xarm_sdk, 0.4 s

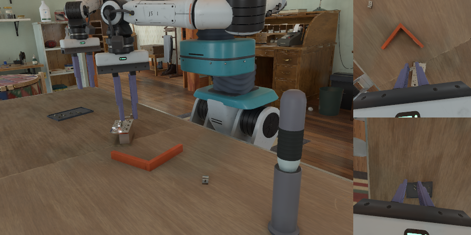R 469 -240 121, 0 0 -100, 100 0 0, 35. L 494 142 95, -1 0 -100, 93 -37 -1, 23. Base. Camera 829 835 323, -55 -78 -30, -81 59 -5
right.set_servo_cartesian([469.1, -239.9, 121.5, 179.9, -0.1, 89.9])
right.set_gripper_position(231)
left.set_servo_cartesian([494.3, 141.8, 95.2, -179.4, 0.2, 68.5])
left.set_gripper_position(151)
base.move(0.0, 0.0, 0.0)

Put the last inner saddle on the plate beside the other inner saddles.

left.set_servo_cartesian([512.9, 98.5, 76.9, -180.4, 0.1, 55.6])
left.set_gripper_position(0)
base.move(-0.1, 0.0, 0.0)
